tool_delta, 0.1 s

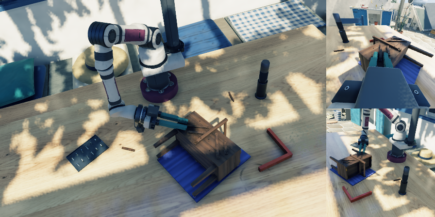R -43 819 647, 94 27 -18, -19 1 -98, 16. Camera 947, -11 74 66, 99 14 0

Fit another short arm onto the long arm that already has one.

R505500499500500500506
